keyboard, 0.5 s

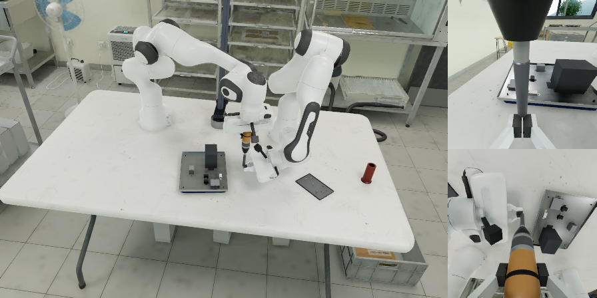R 122 812 1180, -4 99 16, -98 -1 -21, 35. L 133 986 1182, -96 22 -14, -14 0 99, 2. Camera 1075, 2 60 80, 100 -4 0

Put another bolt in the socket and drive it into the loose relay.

R> r1 x35 L> f1 z15
